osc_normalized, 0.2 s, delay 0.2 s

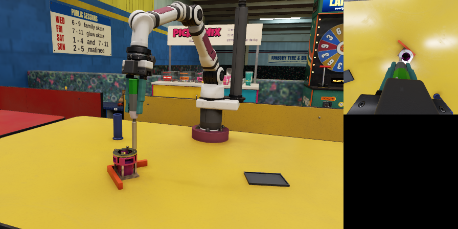R 496 -139 207, 14 -3 -99, -16 -99 1, 28. Camera 1145 196 340, -93 -31 -20, -32 95 2

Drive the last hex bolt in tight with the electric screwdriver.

[0.001, -0.005, -0.005, 0.000, 0.000, 0.000, 0.99]
